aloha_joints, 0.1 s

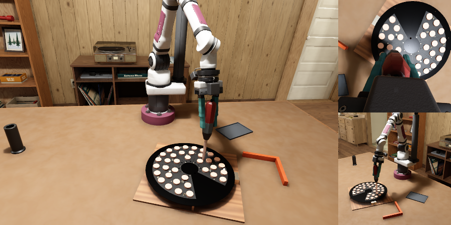R joints -19 15 116 -14 40 1, 382 119 179, 26 5 -96, 18 -98 0, 32. Camera 951 -117 520, -88 16 -46, 16 99 4
[-0.323, 0.255, 2.025, -0.246, 0.697, 0.018, 0.40]

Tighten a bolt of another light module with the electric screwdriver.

[-0.324, 0.251, 2.022, -0.249, 0.705, 0.016, 0.25]
